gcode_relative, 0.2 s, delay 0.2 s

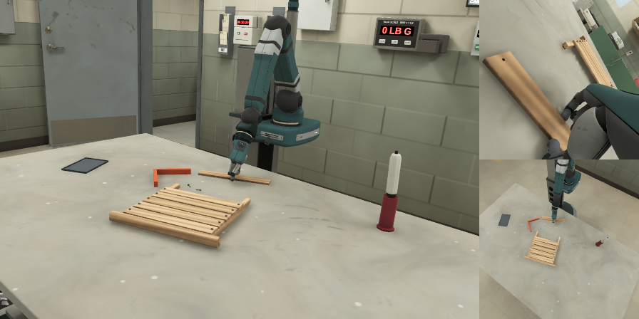R 133 -459 -4, -18 -8 -98, 40 -92 0, 21, tips 16 22 107, 17 70 107, 6 45 63. Base. Camera 977 -1580 501, -57 77 -29, 79 60 6

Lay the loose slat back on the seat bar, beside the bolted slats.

G91 G1 X1.6 Y-4.8 Z32.3 A0.0 B0.0 C0.0 S5.2
